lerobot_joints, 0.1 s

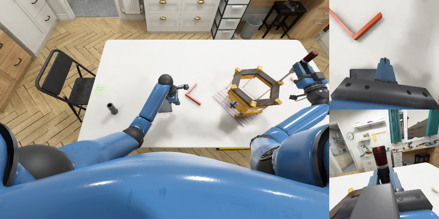R joints 59 29 76 83 -61 -73, 569 -664 338, 100 1 2, 1 -100 0, 30. L joints -27 21 80 19 -93 116, 502 -81 77, -3 -35 -94, -100 7 1, 2. Torso joints 681. Base. Head 0 64. Camera 91 1 826, 44 0 -90, 0 -100 0
{"right_j1.pos": 59.3, "right_j2.pos": 29.2, "right_j3.pos": 75.8, "right_j4.pos": 82.6, "right_j5.pos": -60.9, "right_j6.pos": -73.1, "right_grip.pos": 31, "left_j1.pos": -27.1, "left_j2.pos": 20.9, "left_j3.pos": 80.4, "left_j4.pos": 19.0, "left_j5.pos": -93.2, "left_j6.pos": 115.7, "left_grip.pos": 2, "t1.pos": 681.2, "forward.pos": 0.0, "left.pos": 0.0, "turn_left.pos": 0.0, "pan.pos": 0.1, "tilt.pos": 64.1}

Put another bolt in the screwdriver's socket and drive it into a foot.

{"right_j1.pos": 59.3, "right_j2.pos": 29.3, "right_j3.pos": 74.8, "right_j4.pos": 82.8, "right_j5.pos": -60.7, "right_j6.pos": -74.2, "right_grip.pos": 0, "left_j1.pos": -26.1, "left_j2.pos": 22.3, "left_j3.pos": 77.8, "left_j4.pos": 33.6, "left_j5.pos": -85.8, "left_j6.pos": 110.7, "left_grip.pos": 0, "t1.pos": 681.0, "forward.pos": 0.0, "left.pos": 0.1, "turn_left.pos": 0.0, "pan.pos": 0.2, "tilt.pos": 64.1}
